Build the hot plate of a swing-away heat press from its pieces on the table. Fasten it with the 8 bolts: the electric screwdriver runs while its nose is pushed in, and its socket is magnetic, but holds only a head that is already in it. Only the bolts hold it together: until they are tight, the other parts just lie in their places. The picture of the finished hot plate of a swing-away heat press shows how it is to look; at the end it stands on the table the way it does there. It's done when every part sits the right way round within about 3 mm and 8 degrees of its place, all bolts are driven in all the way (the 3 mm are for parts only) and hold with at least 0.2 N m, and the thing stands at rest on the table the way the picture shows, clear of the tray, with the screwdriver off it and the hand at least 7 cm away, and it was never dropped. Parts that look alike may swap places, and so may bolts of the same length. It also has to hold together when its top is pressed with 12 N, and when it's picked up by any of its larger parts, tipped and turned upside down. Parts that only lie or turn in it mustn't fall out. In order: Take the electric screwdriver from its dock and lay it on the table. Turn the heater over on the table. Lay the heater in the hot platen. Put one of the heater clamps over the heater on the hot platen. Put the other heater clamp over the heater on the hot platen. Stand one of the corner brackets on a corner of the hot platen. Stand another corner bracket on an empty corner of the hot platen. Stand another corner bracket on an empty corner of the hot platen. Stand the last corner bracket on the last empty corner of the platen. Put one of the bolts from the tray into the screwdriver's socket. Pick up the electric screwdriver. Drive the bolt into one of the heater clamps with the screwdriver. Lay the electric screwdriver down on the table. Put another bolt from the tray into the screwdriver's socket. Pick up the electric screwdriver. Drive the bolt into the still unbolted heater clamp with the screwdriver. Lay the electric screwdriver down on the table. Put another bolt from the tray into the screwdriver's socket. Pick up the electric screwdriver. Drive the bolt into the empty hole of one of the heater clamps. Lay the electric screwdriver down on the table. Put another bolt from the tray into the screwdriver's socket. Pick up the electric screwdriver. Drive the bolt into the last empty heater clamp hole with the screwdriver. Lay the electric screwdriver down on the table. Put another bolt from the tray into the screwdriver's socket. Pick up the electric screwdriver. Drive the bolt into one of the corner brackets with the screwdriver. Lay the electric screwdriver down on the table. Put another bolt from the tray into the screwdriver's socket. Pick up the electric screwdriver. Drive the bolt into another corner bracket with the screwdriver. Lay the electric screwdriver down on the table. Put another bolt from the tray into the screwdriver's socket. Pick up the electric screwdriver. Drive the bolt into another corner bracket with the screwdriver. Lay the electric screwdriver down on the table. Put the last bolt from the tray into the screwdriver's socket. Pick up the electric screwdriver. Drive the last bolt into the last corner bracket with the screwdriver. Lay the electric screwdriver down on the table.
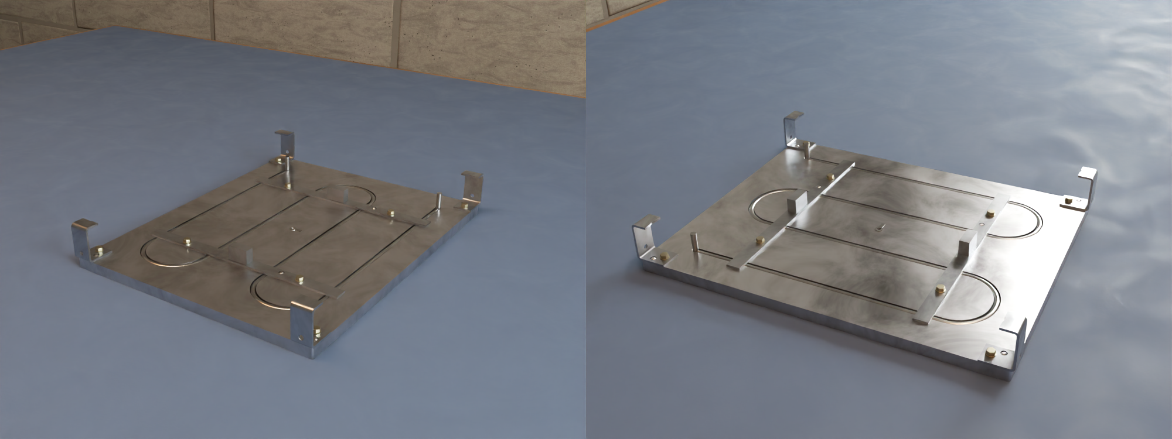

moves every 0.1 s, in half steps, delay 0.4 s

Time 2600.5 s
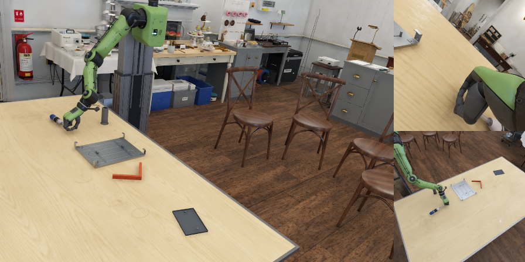C524 R357722694486599502431492428000t517539606i519551607m506544564r490542558e366639773

R495500505
R495500503
R495500503
Ri500498499
